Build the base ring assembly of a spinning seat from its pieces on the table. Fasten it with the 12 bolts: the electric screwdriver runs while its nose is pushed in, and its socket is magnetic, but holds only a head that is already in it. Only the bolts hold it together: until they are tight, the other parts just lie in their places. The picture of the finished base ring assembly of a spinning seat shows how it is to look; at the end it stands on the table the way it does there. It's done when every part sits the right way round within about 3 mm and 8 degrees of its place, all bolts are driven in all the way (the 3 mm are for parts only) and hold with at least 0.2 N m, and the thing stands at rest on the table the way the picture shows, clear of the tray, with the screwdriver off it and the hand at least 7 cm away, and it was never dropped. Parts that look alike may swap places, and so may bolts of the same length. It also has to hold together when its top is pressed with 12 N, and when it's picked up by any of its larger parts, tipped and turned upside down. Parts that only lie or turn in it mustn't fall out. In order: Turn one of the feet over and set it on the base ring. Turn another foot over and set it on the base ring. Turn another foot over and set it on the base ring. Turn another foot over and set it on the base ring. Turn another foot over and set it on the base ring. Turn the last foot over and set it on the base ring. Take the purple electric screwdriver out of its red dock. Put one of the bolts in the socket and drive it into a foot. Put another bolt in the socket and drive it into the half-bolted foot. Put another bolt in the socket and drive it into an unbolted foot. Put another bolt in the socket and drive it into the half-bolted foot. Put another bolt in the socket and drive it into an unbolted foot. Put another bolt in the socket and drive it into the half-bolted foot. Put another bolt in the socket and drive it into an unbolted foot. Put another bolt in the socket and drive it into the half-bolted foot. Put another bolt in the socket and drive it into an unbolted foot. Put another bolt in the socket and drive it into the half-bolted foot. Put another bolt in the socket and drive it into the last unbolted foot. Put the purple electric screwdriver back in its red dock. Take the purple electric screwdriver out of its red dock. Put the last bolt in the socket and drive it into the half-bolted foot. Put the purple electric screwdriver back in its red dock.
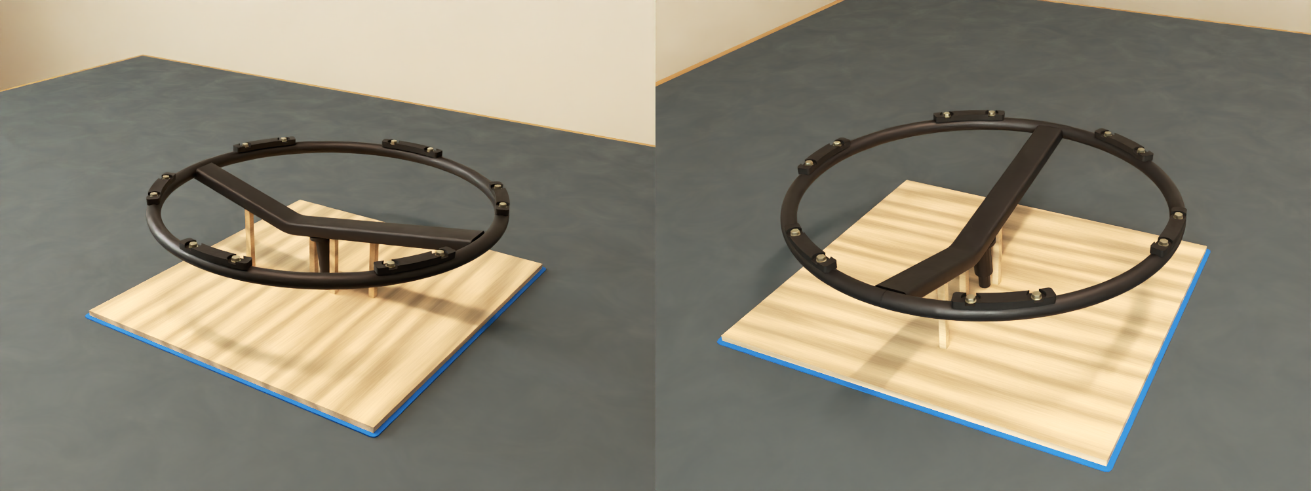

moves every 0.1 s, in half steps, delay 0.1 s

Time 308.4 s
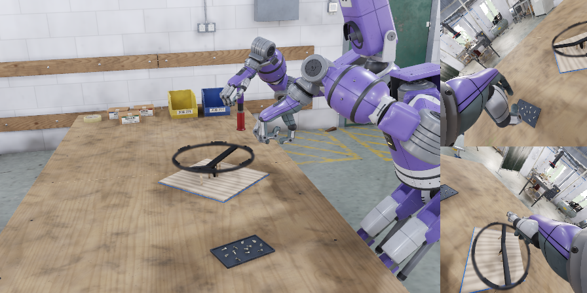C519 R514592631500600501410501457000t564595580i523580605m505584611r487578606e563591692 L532592516500600500599500488013t517473606i518433608m506456574r490460566e609573469

B499492500
L500500503 B499489500
B498485500
B498482500
B498480500
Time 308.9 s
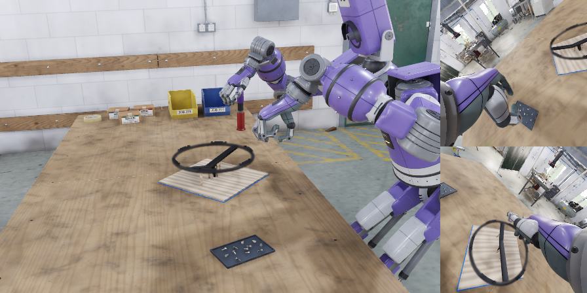C519 R513592637500600501410501457000t564595580i523580605m505584611r487578606e563591698 L532592523500600500599500488013t517473606i518433608m506456574r490460566e609573475

B498476500
B497474500
B497471500
B497469500
B497467500
